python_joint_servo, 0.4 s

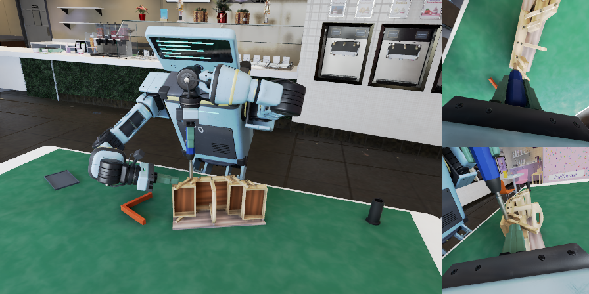R joints 90 17 -57 72 129 -80 102, 499 41 908, -49 84 -24, 86 51 1, 0. L joints 142 26 -86 102 111 -98 14, 452 79 1037, 1 1 -100, 91 42 1, 29. Torso joints 345. Base. Camera 1278 437 1386, -89 -27 -38, -31 95 3
right.servo_j([1.579, 0.298, -1.003, 1.255, 2.247, -1.394, 1.784])
right.gripper.move(0.000)
left.servo_j([2.481, 0.449, -1.503, 1.789, 1.937, -1.715, 0.245])
left.gripper.move(0.029)
torso.move(0.345)
base.move(0.000, 0.000, 0.000)

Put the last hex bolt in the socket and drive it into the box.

right.servo_j([1.580, 0.298, -1.006, 1.252, 2.243, -1.395, 1.784])
left.servo_j([2.473, 0.449, -1.507, 1.790, 1.932, -1.707, 0.244])
left.gripper.move(0.000)
